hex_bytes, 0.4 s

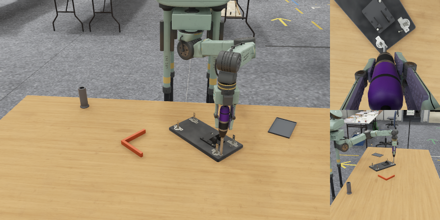R 216 622 986, 1 100 0, 100 -1 0, 36. Base. Camera 788, 0 50 87, 100 1 0

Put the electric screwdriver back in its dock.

85480B7C380B75C7FDD45800800800
